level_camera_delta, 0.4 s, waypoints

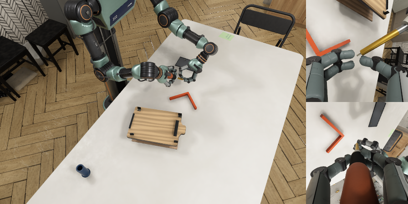R 66 853 733, 53 72 44, 13 -58 80, 18, tips 0 -18 145, 12 15 146, -12 18 146. L 129 944 789, -64 69 -33, -76 -63 17, 8, tips 0 13 130, 12 -12 131, -12 -12 131. Base. Camera 1088, -4 83 56, 100 5 0

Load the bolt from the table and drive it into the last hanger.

R496498498500500500485t500531484i500479491m500473488 L502504504499501498503t500501500i500498500m500499500 B499500500
